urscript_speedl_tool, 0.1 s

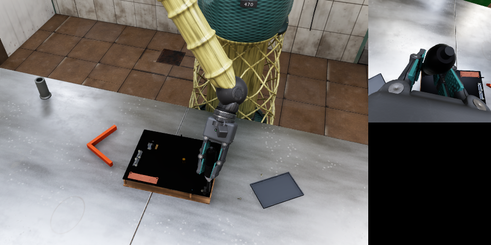R 69 826 597, -26 76 -59, -90 2 43, 29. Base. Camera 1762, 0 73 69, 100 0 0

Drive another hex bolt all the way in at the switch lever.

speedl(in_tool([-0.005, -0.007, 0.010, 0.00, 0.00, 0.00]), a=5)
rq_move(255)
set_base([0.000, 0.000, 0.00])
